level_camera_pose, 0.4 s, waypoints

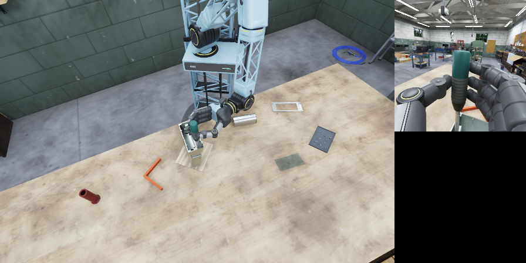R -69 654 455, -77 -8 -63, -63 -1 77, 25, tips 0 -26 175, 30 23 178, 0 23 178, -30 22 178. Base. Camera 970, -8 82 56, 100 10 0
R483663364423492437437499577025t500500500i500500500m500500500r500500500 B500500500

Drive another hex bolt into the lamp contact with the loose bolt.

R483659364423492437437499577011t500524490i500487495m500487496r500487495
